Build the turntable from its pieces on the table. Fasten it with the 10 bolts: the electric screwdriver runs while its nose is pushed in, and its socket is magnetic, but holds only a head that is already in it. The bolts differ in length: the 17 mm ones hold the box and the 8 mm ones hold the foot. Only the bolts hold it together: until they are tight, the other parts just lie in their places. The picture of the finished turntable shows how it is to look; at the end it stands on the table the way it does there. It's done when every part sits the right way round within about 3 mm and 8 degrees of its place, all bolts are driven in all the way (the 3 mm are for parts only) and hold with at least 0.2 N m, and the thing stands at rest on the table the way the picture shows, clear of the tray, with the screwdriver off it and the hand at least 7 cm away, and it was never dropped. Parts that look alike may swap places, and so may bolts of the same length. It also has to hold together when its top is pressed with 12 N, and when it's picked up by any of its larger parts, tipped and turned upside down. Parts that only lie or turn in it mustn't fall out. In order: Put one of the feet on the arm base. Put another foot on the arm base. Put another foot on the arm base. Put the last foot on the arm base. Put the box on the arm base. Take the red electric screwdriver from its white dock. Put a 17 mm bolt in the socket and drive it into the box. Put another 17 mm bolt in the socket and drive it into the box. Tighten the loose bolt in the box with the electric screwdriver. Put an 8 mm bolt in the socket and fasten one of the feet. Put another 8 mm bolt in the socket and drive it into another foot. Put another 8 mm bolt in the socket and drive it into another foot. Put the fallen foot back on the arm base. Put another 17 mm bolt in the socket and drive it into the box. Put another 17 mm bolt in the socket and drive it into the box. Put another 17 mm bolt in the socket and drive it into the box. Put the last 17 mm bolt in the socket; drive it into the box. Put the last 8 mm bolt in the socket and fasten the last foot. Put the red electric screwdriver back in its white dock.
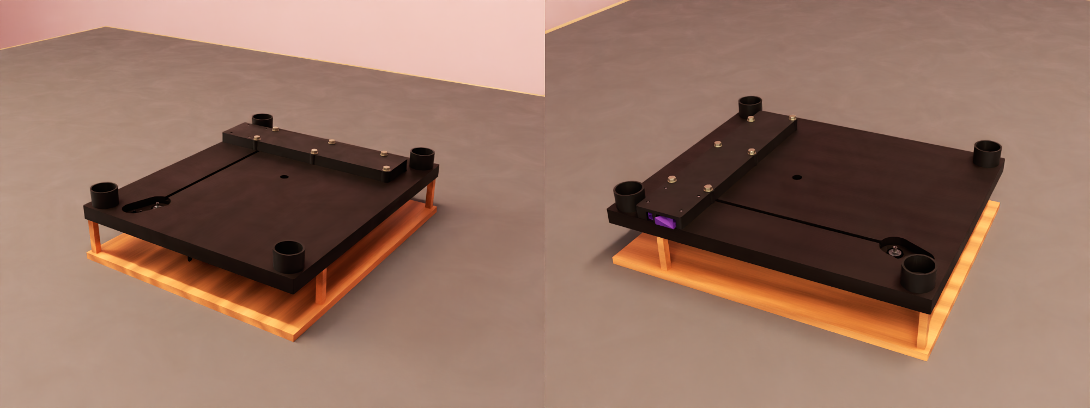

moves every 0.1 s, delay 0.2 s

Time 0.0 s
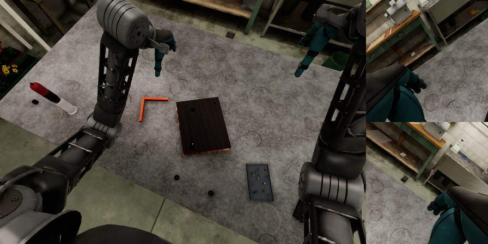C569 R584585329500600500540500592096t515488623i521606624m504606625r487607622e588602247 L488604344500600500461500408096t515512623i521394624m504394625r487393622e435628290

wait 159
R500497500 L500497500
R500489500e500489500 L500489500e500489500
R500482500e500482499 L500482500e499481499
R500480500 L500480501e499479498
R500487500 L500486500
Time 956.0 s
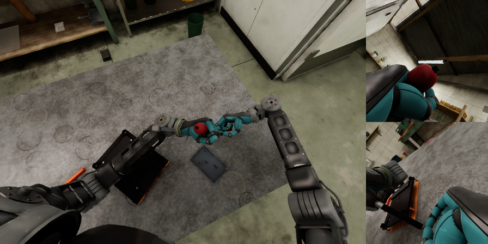C569 R540650292447524418425533558000t518541605i519554607m506545563r490544556e588615230 L524609272552480417434552446000t535436603i520461567m506462567r490465561e419645240

hold
Rt501505497
R500498499
hold
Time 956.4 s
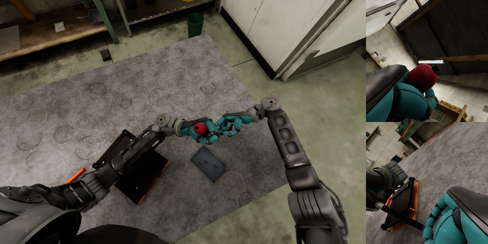C569 R540650292447524418425533558000t518541605i519554607m506545563r490544556e587615230 L524609272553480417435553446000t535436603i520461567m505462566r490465561e419645240

R498499500
R497500501
R498499500
R500499498
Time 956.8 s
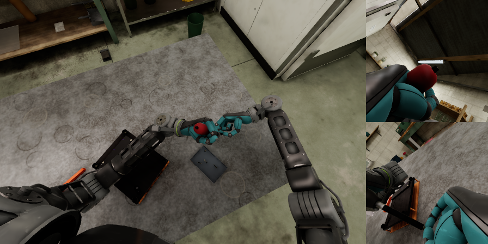C569 R539650292447523418425533558000t517541605i519554607m506545563r490544556e588615230 L524609272553480417435553446000t535436603i520461567m505462566r490465561e418645240

R499500499
R498501500
R499500499
R501499498
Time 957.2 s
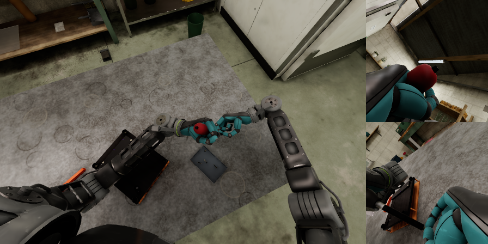C569 R539650292447523418425533558000t517541605i519554607m506545563r490544556e588615230 L524609272553480417434552446000t535436603i520461567m505462566r490465561e418645240

R499500499 Lm500493492
Lr499493493
R499500500
R501499499
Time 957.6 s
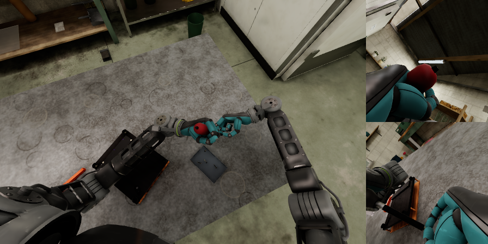C569 R539650291447523418425533558000t517541605i519554607m506545563r490544556e588615230 L524609272553480417434552446000t535436603i520461567m505462567r490465561e418645240

R500500500
R498501501 Lr500492494
R499501500
hold
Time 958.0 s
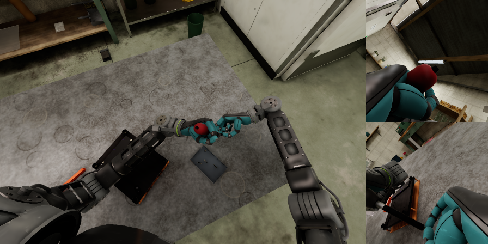C569 R539650291447523418425533558000t517541605i519554607m506545563r490544556e588615230 L524609272552480417434552446000t535436603i520461567m505462567r490466560e418645240

R501500499
hold
hold
hold
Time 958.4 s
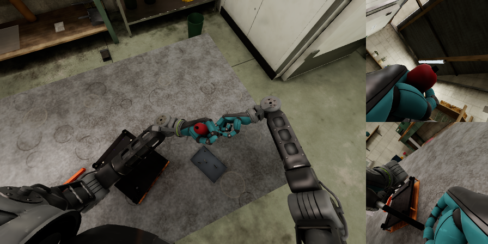C569 R539650291447524418425533558000t517542605i519554607m506545563r490544556e588615230 L524609272552480417434552445000t535436603i520461567m505462567r491465561e418645240

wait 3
R500500500501501500500
R500499500505506501500 Li501492490r499492495
R500499500508512502500e516507475
R501499499509515503500
R502500498510516503500t502505497
